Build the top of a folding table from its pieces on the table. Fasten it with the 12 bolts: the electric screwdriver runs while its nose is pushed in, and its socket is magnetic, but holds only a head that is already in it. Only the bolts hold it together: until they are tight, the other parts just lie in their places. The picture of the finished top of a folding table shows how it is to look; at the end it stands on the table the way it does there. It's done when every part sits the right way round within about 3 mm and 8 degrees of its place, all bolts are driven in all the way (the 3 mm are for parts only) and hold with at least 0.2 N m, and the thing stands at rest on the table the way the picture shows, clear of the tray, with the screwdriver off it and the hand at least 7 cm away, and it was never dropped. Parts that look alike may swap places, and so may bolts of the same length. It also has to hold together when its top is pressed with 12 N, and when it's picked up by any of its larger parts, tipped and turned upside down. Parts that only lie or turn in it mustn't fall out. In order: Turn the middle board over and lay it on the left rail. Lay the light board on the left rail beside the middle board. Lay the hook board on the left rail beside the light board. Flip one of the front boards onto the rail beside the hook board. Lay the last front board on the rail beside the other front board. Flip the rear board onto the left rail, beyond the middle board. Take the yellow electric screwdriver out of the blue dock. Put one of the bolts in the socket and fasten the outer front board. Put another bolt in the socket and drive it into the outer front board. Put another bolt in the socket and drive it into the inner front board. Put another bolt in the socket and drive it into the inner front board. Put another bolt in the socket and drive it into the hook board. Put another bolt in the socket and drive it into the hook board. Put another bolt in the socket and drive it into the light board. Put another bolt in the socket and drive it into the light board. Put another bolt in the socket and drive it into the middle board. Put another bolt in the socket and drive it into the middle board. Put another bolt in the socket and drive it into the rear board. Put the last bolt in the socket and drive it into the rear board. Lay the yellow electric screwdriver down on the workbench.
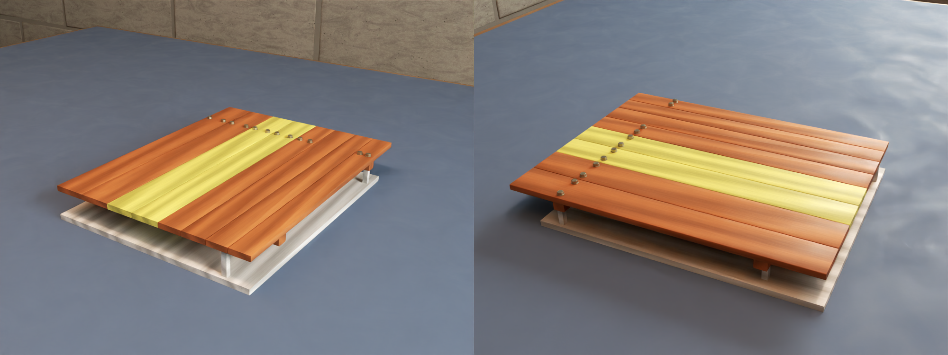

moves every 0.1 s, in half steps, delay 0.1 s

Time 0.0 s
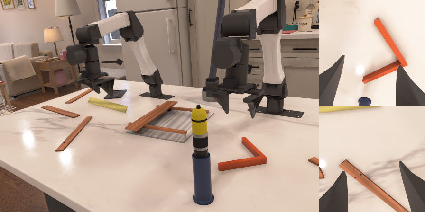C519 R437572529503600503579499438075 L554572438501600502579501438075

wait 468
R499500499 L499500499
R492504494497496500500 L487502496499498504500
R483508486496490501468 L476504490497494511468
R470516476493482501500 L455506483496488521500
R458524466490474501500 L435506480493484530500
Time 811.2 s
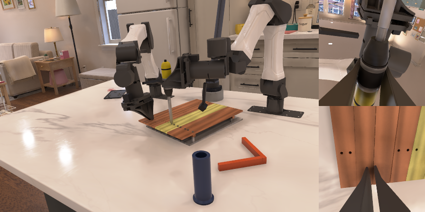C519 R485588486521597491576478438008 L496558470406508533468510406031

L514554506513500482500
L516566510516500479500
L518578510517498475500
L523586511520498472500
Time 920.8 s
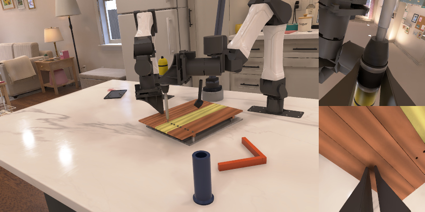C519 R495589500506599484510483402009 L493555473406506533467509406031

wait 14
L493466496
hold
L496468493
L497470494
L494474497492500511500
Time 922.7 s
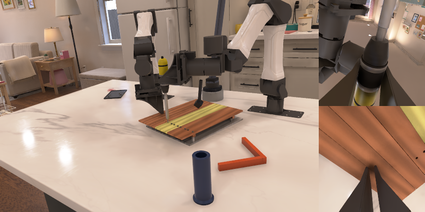C519 R495589500506599484510483402009 L493555473406505533467509406031

L493480496494500508500
L497492494496500504500
L499498499497500503500
L497492497497500503500
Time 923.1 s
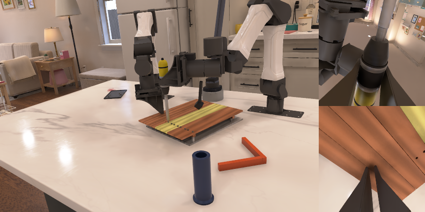C519 R495589500506599484510483402009 L493557473406507533467510406031

hold
hold
hold
hold
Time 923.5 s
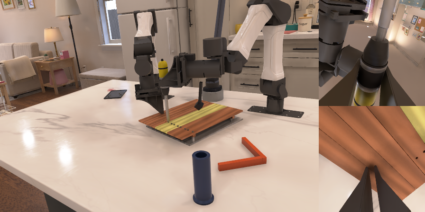C519 R495589500506599484510483402009 L493558473406507533467510406031

hold
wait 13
L499494499
L500502500500500500500
L504512499503498497500
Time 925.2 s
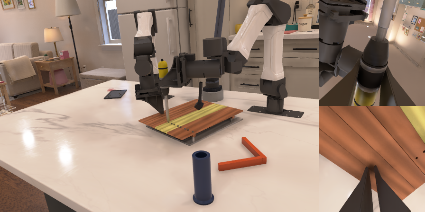C519 R495589500506599484510483402009 L493558473406507534467510406031

L506524500504498493500
L507536504507500490500
L510548504510498484500
L513560507511498480500
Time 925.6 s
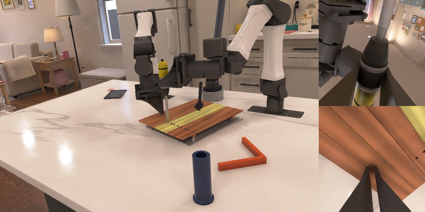C519 R495589500506599484510483402009 L493558473406507533468510406031

L516570504514498477500
L518580510517498472500
L523590511518498467500
L527598510520498466500
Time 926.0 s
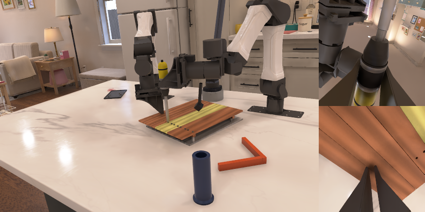C519 R495589500506599484510483402009 L493559473406508533468510406031

L528600514
L527602513521498465500
hold
L525602514
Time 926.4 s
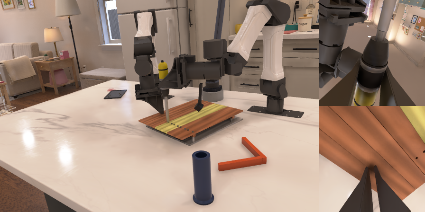C519 R495589500506599484510483402009 L493559473406508533468510406031

hold
L528602511
L528602511
hold
